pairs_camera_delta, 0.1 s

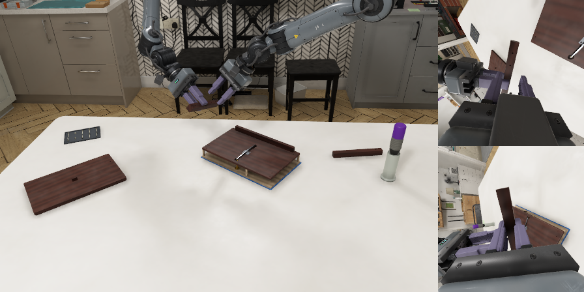R -62 -138 1266, 61 77 -17, -63 61 49, 19. L -6 -168 1271, -62 63 47, 63 76 -18, 38. Base. Camera 812, -5 -84 -54

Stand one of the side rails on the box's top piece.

R: position x=+4 y=+0 z=-7 rotation rx=-1.0 ry=-0.7 rz=-0.7 grip=-19 | L: position x=+0 y=-1 z=+2 rotation rx=+0.0 ry=+0.0 rz=+0.1
